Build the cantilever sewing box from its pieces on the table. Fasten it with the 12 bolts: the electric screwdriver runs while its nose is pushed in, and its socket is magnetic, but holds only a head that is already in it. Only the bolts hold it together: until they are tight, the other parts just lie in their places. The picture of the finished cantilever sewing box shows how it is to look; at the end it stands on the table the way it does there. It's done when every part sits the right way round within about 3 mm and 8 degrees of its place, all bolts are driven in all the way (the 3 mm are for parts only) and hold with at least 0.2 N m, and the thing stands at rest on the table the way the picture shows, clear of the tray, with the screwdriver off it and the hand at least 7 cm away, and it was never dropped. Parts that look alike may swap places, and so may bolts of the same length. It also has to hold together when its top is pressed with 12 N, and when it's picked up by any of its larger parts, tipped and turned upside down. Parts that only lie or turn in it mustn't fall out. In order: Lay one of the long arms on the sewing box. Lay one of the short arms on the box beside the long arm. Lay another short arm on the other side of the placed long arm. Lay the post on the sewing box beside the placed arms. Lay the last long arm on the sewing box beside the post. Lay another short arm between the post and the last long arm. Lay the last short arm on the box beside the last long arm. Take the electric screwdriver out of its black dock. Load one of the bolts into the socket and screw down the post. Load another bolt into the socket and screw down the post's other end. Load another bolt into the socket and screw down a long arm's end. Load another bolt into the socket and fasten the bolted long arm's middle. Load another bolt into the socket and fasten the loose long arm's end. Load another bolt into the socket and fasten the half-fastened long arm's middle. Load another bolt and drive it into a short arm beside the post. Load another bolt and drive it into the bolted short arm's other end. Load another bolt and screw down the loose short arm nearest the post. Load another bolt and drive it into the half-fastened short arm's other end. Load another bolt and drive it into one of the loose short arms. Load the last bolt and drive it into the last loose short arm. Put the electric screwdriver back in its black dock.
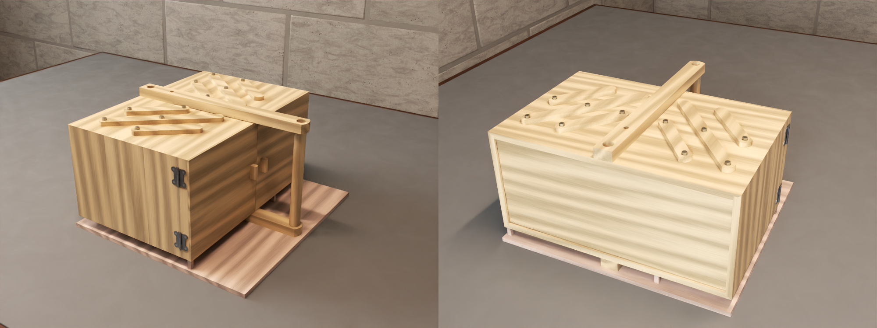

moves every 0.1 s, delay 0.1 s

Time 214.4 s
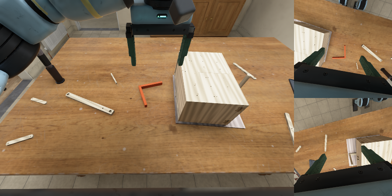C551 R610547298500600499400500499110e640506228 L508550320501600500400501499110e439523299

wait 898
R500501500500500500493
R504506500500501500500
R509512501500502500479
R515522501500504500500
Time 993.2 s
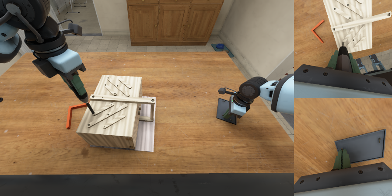C551 R604641333500600500543500591002e631548272 L448570314499600500586500448029e382539283

L500506500
hold
hold
hold
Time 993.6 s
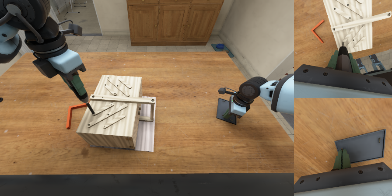C551 R604641333500600500543500591002e631548272 L448570314499600500586500448029e382539283

hold
L500506500
hold
hold
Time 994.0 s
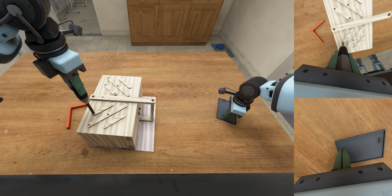C551 R604641333500600500543500591002e631548272 L448570314499600500586500448029e382539283

hold
L500506500
hold
hold
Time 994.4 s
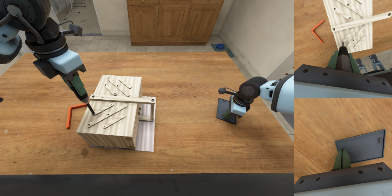C551 R604641333500600500543500591002e631548272 L448570314499600500586500448029e382539283

L500506500
hold
hold
L500506500
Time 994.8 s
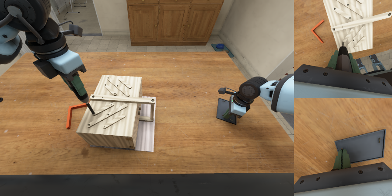C551 R604641333500600500543500591002e631548272 L448570314499600500586500448029e382539283

hold
hold
hold
hold
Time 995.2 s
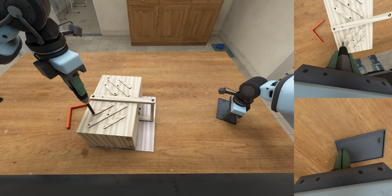C551 R604641333500600500543500591002e631548272 L448570314500600500586500449029e382539283

hold
hold
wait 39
L500502500
L500496500e499492499
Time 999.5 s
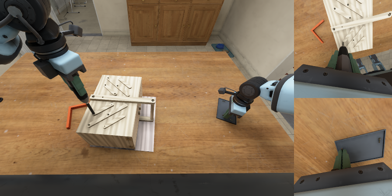C551 R604641333500600500543500591002e631548272 L448570314499600500586500448029e382539283

L500486500e500482498
R500499500 L502478500e501477498
R499494501 L509472500500500498500e505473500
R499492499500500501500 L518478502499500495500e508477503
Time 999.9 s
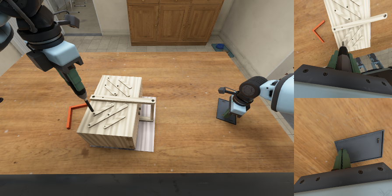C551 R604641333500600500542500591002e631548272 L449564314500600499586500448029e383533283

R493482499501500503500 L530482506498500491500e514481507
R485477497502499506500e507493490 L541489509498500489500
R474472498504497510500 L549491511498500487500e524497517
R466477492503496514500 L551499510496500487500
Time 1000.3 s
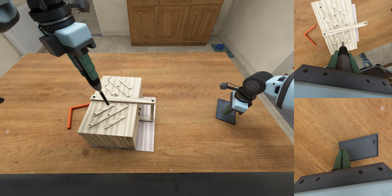C551 R599633333494600502542501591002e633546270 L463558317514599497585487448029e388526286

R461467496505496516500 L551491510498500486500
R460472492504495517500 L549495509498500486500
R459470492505495517500 L549493510498500486500
R458470491505495518500 L551492511498500486500
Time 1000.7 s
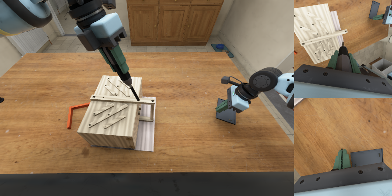C551 R582621330470595508535503594002e637545264 L484557322533594493580468449029e399529294

R459470491505495518500 L553492511497500485500e529506514
R459470492505496517500e504499494 L552493510497500486500
R460469492505496517500 L547497509498500488500
R461466492505495517500 L542497508499500489500
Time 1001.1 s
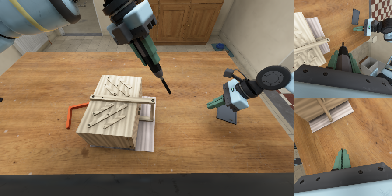C551 R564607326447584512527504596002e639544260 L507553326551585488572451451029e412530299

R463470491505495516500 L531506505499500493500
R467473494504496515500 L521510501500500496500
R475479495503497512500 L512510499
R483486496502498508500 L507507498
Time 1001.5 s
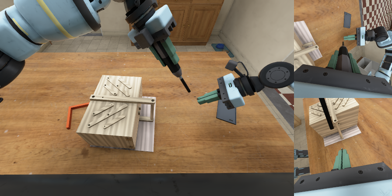C551 R550594323429569513520503598002e639544259 L519556327558580488567444451029e421534302

R492493498 L503503499
hold
hold
hold
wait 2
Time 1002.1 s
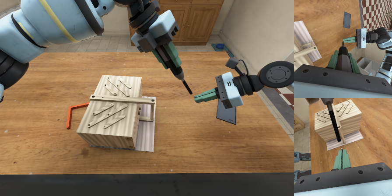C551 R546591322425565513519503598002e639544259 L520557327558580488567444451029e422535303

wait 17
L502502500
L505505500
L507506500
L506505500
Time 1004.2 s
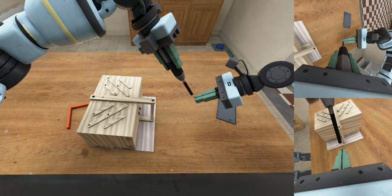C551 R547592322425565513519503598002e639544259 L521559327558580488567444451029e423536303

L505504499
R500499500 L503503498
L501502498
hold
